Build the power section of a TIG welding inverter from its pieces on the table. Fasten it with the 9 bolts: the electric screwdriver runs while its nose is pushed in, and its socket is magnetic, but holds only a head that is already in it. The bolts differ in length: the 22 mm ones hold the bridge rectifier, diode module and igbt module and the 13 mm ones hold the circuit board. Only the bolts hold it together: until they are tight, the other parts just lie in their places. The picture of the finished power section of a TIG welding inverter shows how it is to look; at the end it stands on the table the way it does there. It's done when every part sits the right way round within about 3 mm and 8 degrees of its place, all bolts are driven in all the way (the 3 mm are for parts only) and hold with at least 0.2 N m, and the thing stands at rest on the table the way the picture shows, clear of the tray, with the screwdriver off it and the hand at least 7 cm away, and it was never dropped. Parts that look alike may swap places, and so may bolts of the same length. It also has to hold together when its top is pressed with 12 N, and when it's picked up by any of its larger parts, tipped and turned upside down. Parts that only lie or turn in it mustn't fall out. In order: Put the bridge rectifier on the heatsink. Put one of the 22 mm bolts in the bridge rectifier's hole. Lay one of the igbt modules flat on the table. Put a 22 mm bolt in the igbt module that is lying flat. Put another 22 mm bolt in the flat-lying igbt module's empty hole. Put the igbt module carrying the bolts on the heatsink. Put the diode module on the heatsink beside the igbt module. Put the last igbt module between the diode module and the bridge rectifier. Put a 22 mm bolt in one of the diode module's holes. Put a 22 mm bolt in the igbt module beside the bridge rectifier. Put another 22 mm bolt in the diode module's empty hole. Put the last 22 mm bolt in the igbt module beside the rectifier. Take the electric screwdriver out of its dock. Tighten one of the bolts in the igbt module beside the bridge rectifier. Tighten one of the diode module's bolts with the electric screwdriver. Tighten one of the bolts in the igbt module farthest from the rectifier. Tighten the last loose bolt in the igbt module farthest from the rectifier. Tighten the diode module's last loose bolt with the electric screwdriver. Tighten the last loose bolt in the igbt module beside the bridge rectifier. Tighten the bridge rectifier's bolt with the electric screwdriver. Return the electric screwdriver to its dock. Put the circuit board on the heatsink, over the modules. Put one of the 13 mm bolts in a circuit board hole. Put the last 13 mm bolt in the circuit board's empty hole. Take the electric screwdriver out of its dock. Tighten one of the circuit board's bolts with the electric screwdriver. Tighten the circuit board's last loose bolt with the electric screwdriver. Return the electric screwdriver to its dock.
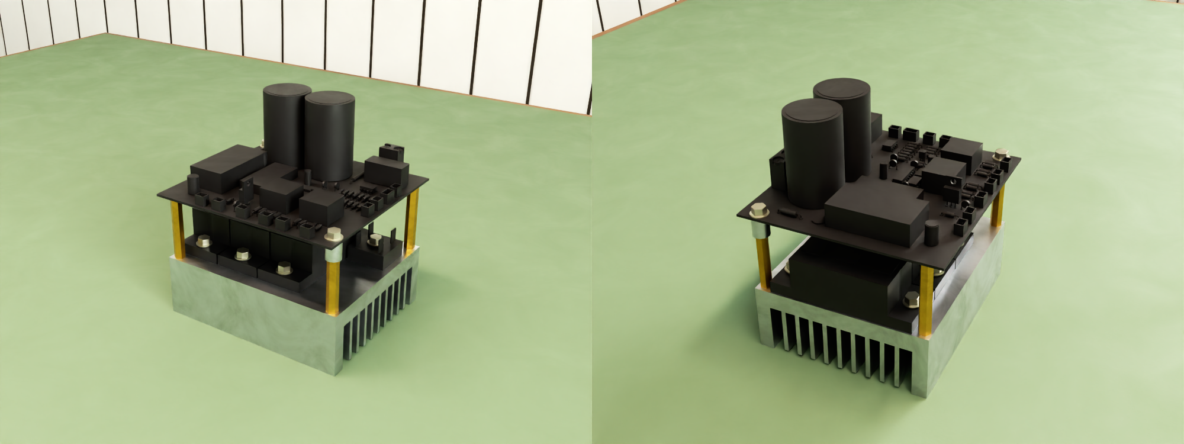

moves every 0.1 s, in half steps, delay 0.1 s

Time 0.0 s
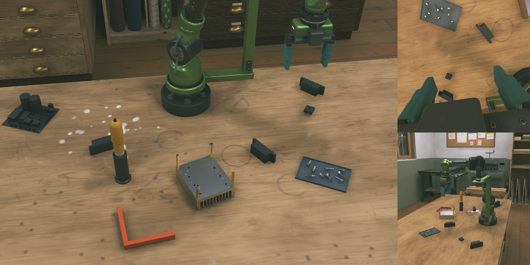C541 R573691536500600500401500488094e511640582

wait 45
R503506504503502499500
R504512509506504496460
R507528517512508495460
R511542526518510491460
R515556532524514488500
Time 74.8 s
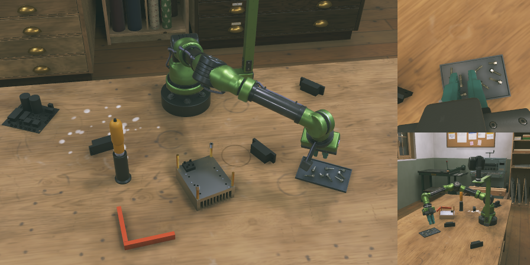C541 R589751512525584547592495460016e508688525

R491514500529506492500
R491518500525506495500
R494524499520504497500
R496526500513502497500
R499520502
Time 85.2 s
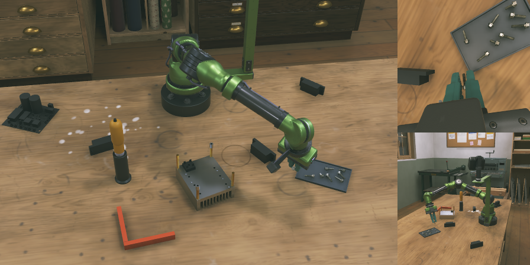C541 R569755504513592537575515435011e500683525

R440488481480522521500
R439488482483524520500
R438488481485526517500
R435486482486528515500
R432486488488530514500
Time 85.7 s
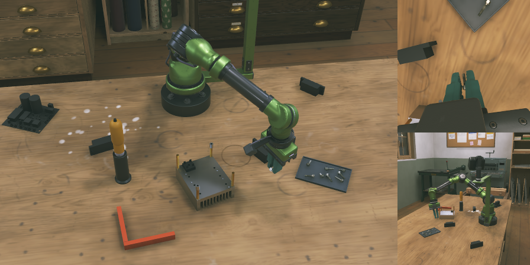C541 R552752499503598519555514418011e493670532

R429486490491532513500
R425486493494534512500
R422486498497534514500e468472527
R420486502499534515500
R425486506501532516500
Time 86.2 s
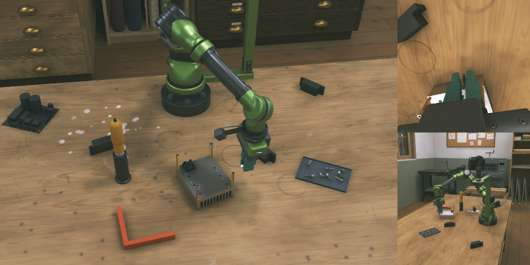C541 R532748497494599512525513404011e485661539

R430488509502530519500
R435490509502528521500
R438492511502528523500
R442494513500526527500
R445494515501522530500
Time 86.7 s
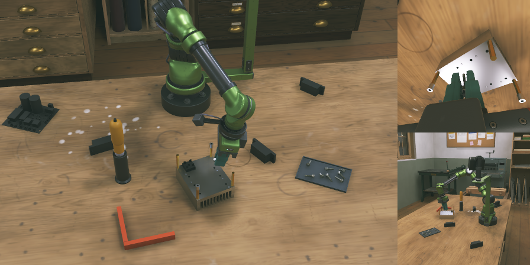C541 R514745499480597516494515401011e483656545

R448494514499520529500
R453496512496518529500
R458500512495516531500
R460502513495516531500
R465506511495512527500
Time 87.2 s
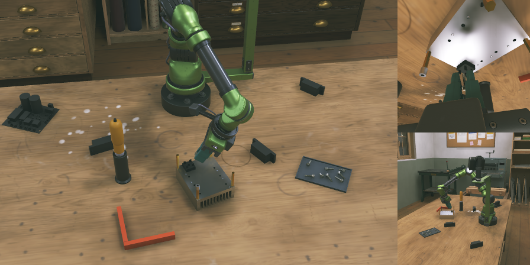C541 R501744503456588519473508404011e487654547

R473512509496508521500
R485518503497506514500e501512485
R495522502
R500518500
R500512500
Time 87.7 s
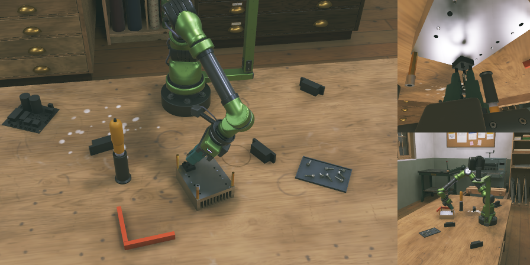C541 R496748504446582520467501406011e489656544

R501506498
R500504500
hold
R500500500
hold
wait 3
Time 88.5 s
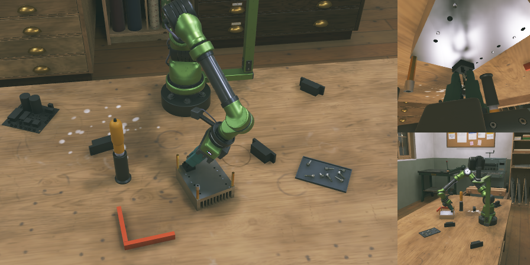C541 R496750504446582520467501406011e489657543

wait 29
R500502500
R502504501
R502508501
R500510500
R500510500
R500510500
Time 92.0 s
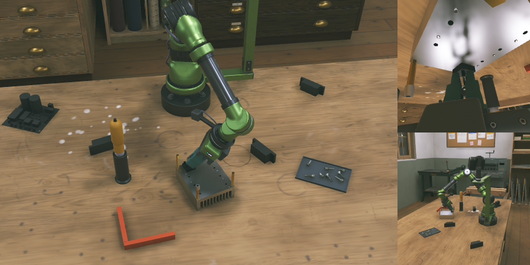C541 R496751504446582520467501406011e489657543

hold
R501502498
hold
R500500500
hold
R500500500500500500514
R500500500500500500505
hold
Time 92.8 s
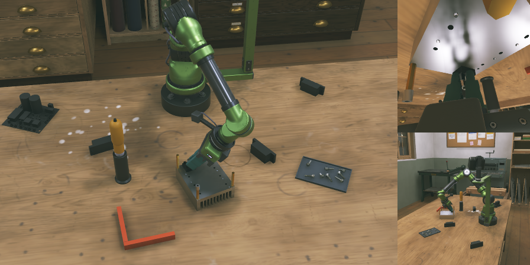C541 R496753504446582520467501406011e489658542

hold
hold
hold
R500498500
R500496500
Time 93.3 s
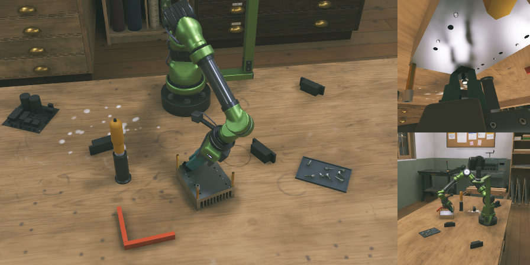C541 R496753504446582520467501406016e489658542

R503492499
R505484498
R508474497
R509466496
R510462494
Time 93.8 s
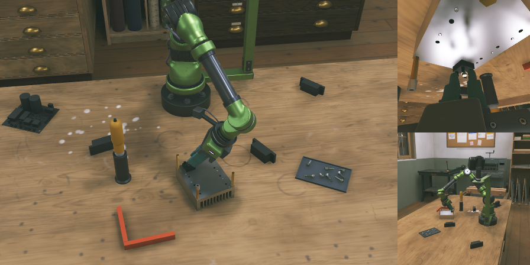C541 R497748504446582520467501406016e490657543

R509470496
R508480497
hold
hold
hold
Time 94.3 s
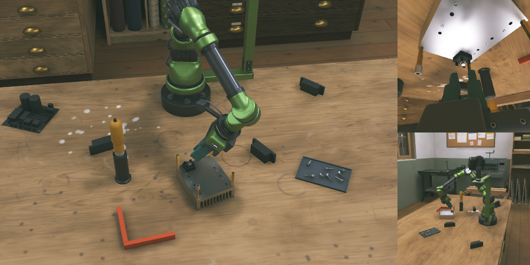C541 R499742503446582520467501406016e491655546

R500500500
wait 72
R504496505500502500500
R511490513498506499540
R524480528496514495540
R537472542493522492540
R548464551491528491540
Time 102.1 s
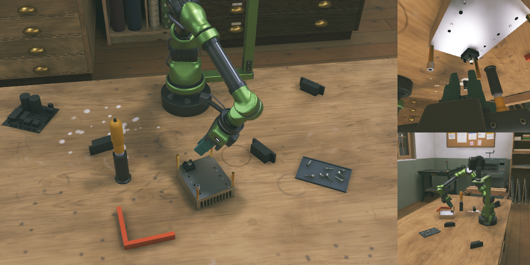C541 R503739507449584522460500408016e492653548

R555462560492530489540
R558468561492532489540
R559476560494534490527
R559482560496534491500
R557486563496534491500e500484531
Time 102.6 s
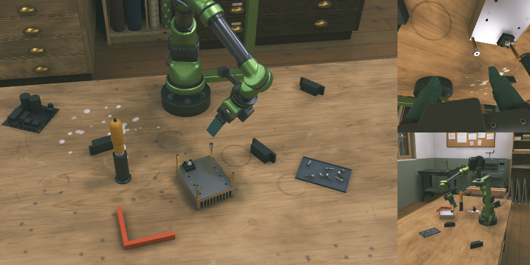C541 R518731523465589528435498424078e493645560

R558492566497536492500
R559494564498538490500
R559498564500536491500
R560500562502536492500
R559502560502536492500
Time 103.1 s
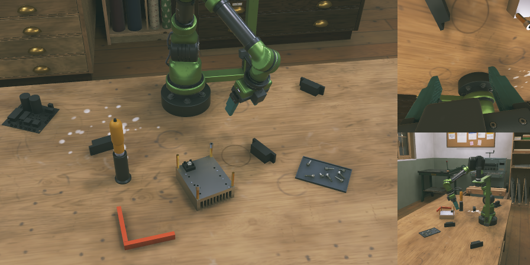C541 R534729541482592535413502450078e494641569

R559504560503534495500
R558506561505534496500
R560506562505536494500
R560506562506536492500
R560508562507536495500
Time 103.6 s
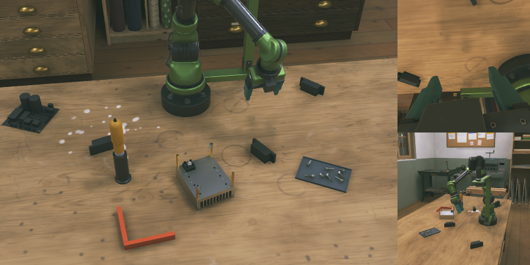C541 R550730558500591541402508482078e496640575

R558510561509534496500
R559512560512534495500
R561514561512534495500
R562518563513536496500
R560520562515534497500
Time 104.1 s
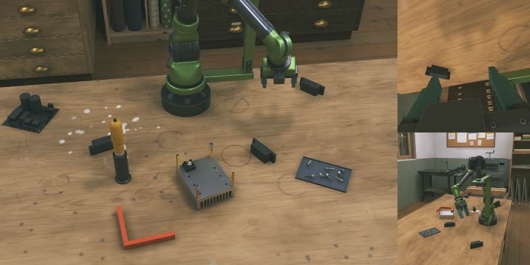C541 R566734575517587547402511515078e499639577

R558524559515532497500
R558528559515532497500
R558532559517532497500
R560540558519530498500
R560546558519530498500
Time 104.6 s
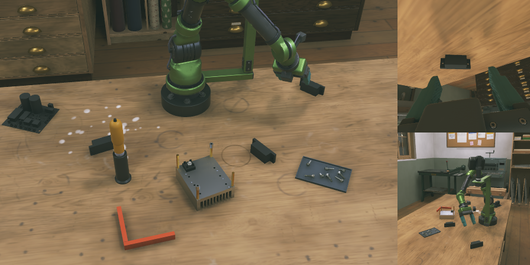C541 R582741591533579552411508546078e506642570

R554546552519528498500
R546544546516524499500e546552436
R535536533512516499500
R523522521507510499500
R512510508
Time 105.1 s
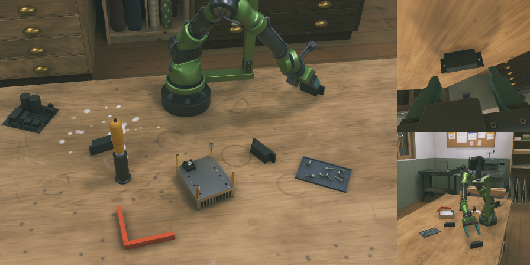C541 R594752604544571554423499564078e519654555

R505502503501502498500
R502500501
hold
hold
hold
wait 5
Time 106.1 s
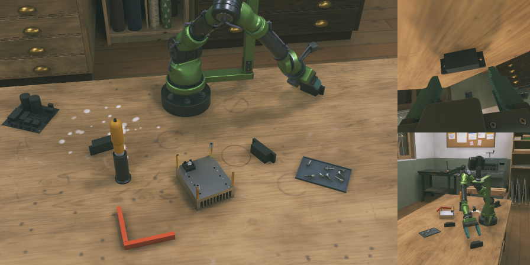C541 R595753605546571554424499565078e520656553

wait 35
R504508502
R506518505
R510532507
R512542511
R514542512
R513534514
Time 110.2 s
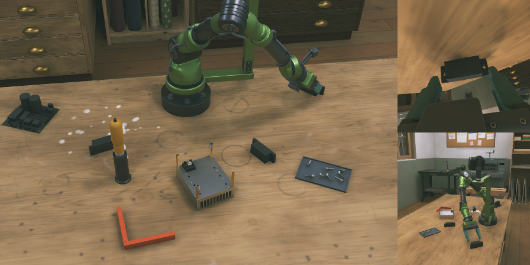C541 R597760606546571554424499565078e525663548

R511522510
R507512508
R504504506
R503500504
hold
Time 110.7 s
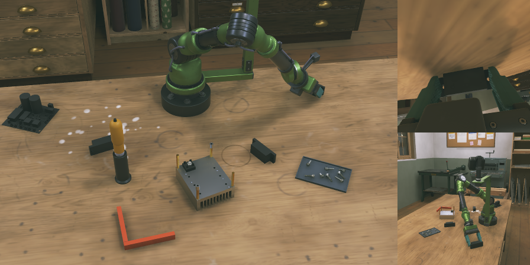C541 R600765609546571554424499565078e530669546

R501500498500498500472
hold
hold
hold
hold
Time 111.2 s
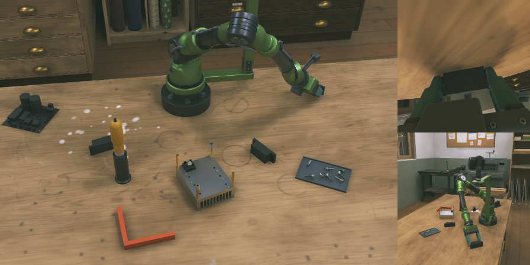C541 R600765609545571555423499564064e530669546

hold
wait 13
R500496500
R498488499
R497480496498502504500
R501474489496502507500
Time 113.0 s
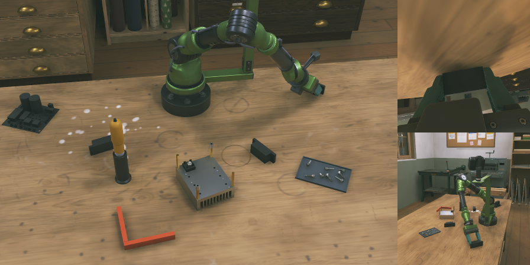C541 R600763609545571554424499565064e530668547

R501474480492502516500
R501478471490504524500
R504482466488506528500
R502488461484506530500
R499490459484506532500
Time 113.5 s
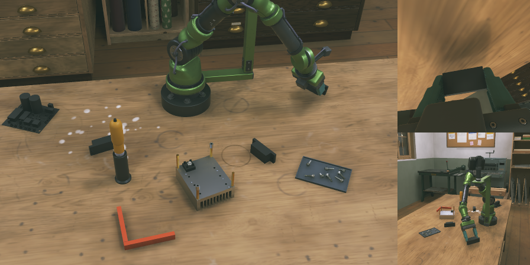C541 R600758602532583546427490568064e530653569

R497492458484506532500e515498532
R498496456484508532500
R496498455482508531500e520510510
R495498457483508529500
R495500457483508529500e523518498
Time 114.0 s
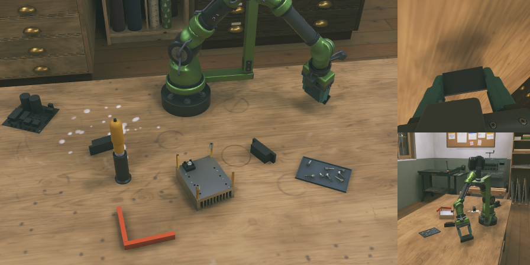C541 R599756590507595530436481575064e535652579

R494500459480506530500e525522495
R493498456478508529500
R492498458479508528500e527524496
R492498458481508528500
R492496458481508528500e530532490
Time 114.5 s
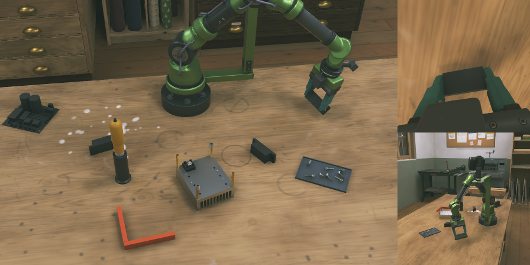C541 R598756578482598512448480583064e542658579

R492496458479506528500e530534490
R490500454477506527500e530536490
R489502456477508527500
R488502458477508527500e532542494
R488502458477506527500e531546489
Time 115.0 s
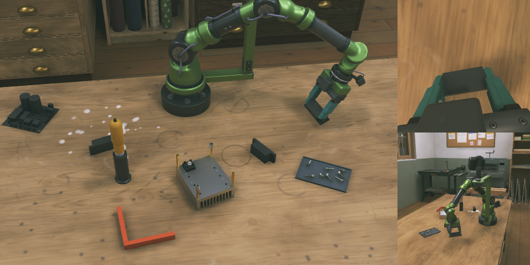C541 R595756566458590495459485590064e550667577

R487504455476506526500e529548488
R486506457476506526500e529550492
R488510462478506525500e526550493
R490514468481504519500e522546493
R491518478486502513500
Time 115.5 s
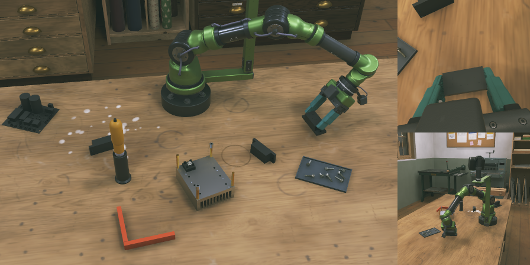C541 R592757555437575481467496594064e557680574

R494522486491500509500e510530494
R498522495495500504500
R499520497
R500512500e499510488
R500506500
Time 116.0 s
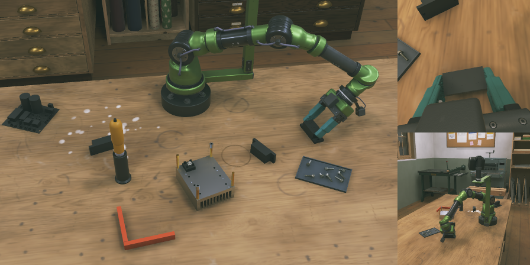C541 R591763552433570477467500594064e560687573

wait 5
R500500500500500500514
R500500500500500500511
hold
hold
hold
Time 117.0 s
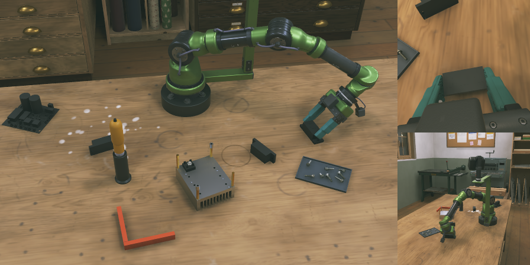C541 R591763552433571477467500594072e560688571

hold
R502500501
R505494503e500504496
R510488503
R513478505e502504501
R517472506
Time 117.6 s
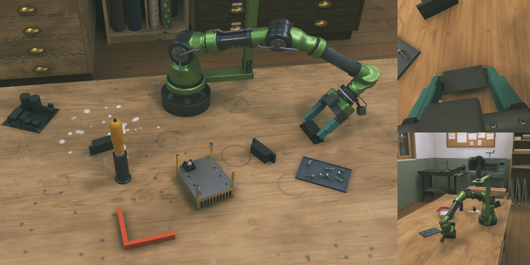C541 R592762553433571477467500595075e560688571

R515476506e503504504
R511484505
hold
hold
hold
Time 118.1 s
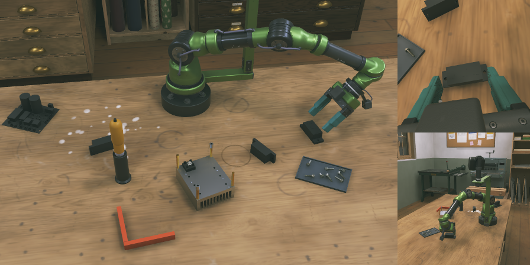C541 R595757554433571477467500595075e561689572

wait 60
R500498500
R498496499504500500500
R495492497508500502460e494498486
R488486496516500504460
R481482497525500504460
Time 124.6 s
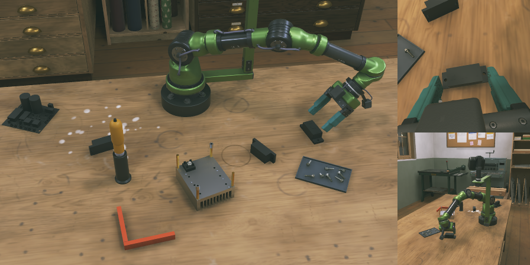C541 R594756554432571480467495594075e560689571

R478478495529500504500
R476478494534500504460
R478478495535500502466
R479480496536502500500
R479482496537502499500
